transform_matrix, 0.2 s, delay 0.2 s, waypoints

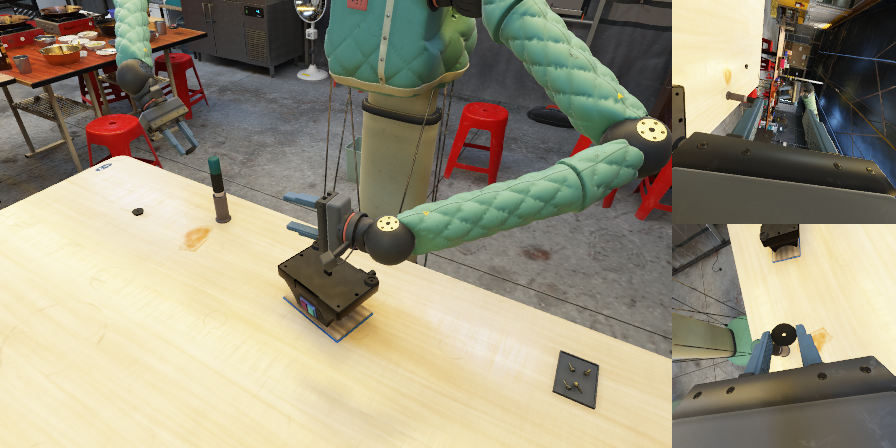R 583 -305 268, -1 66 -75, 99 -10 -10, 34. L 718 122 301, -1 -100 -8, -5 -8 100, 56. Camera 1282 541 797, -70 -40 -60, -50 86 2
right matrix: 0.145 0.989 -0.007 0.583 0.740 -0.104 0.665 -0.305 0.657 -0.101 -0.747 0.268; gripper: 0.034
left matrix: 0.999 -0.050 -0.006 0.718 -0.010 -0.083 -0.996 0.122 0.049 0.995 -0.083 0.301; gripper: 0.056

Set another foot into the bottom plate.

right matrix: 0.107 0.994 -0.004 0.616 0.571 -0.059 0.819 -0.223 0.814 -0.090 -0.574 0.292; gripper: 0.027
left matrix: 1.000 0.000 0.005 0.721 0.005 -0.006 -1.000 0.104 0.000 1.000 -0.006 0.309; gripper: 0.059
